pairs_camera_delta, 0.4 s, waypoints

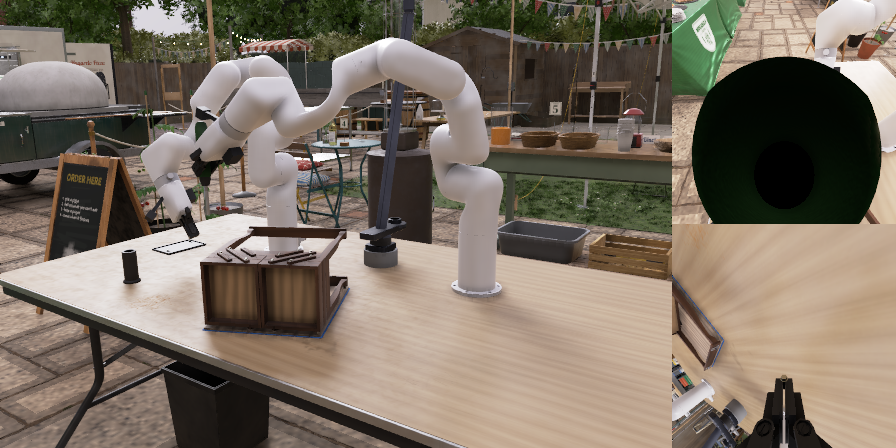R -434 17 1851, 47 87 -14, -40 35 84, 2. L -312 -141 1478, -56 51 65, 66 -20 72, 29. Camera 544, -3 -97 -23

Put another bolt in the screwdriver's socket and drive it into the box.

R: position x=+23 y=-1 z=-99 rotation rx=-31.6 ry=-26.8 rz=-3.8 grip=-2 | L: position x=-2 y=+9 z=+9 rotation rx=+0.1 ry=+0.2 rz=+0.4 grip=-29
